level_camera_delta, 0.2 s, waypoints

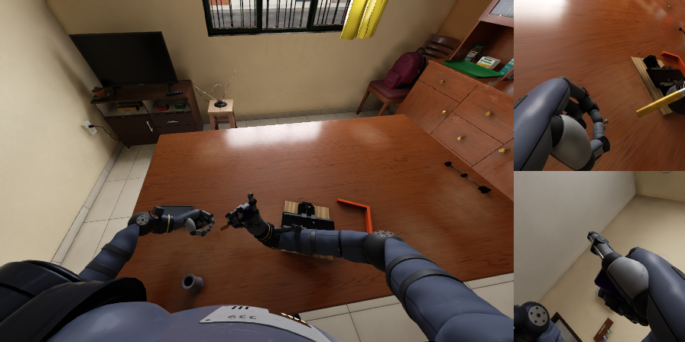R -64 425 184, -54 -64 -54, -32 -44 84, 0, tips 67 96 78, 21 33 76, 5 29 64, -11 27 59, -27 35 69. L -164 619 235, 79 46 -40, -34 -22 -92, 0, tips 18 -41 105, 19 -53 107, 7 -45 63, -10 -43 56, -22 -42 51. Base. Head 9 50. Camera 694, 0 77 64, 100 0 0

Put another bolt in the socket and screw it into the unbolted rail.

R499507500500500500500t497500501i500500494m500503495r499502496l500501497 L531497491494519488501t500497498i500504498m500501500r500500500l501501501 B500500500 E500500
